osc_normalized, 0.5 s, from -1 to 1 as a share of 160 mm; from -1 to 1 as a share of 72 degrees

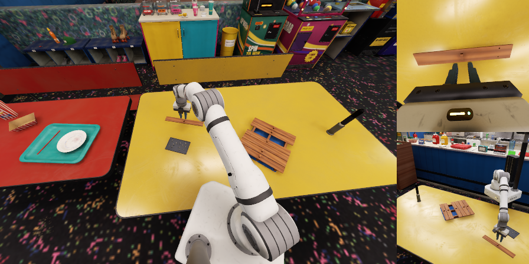R 541 521 67, -1 0 -100, 18 -98 0, 24. Base. Head 22 55. Camera -10 178 785, 53 22 -82, 38 -92 0

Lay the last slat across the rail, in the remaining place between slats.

[0.043, 0.026, -0.250, 0.002, -0.006, 0.004, 0.57, 0.000, 0.000, 0.000, 0.000, 0.000]
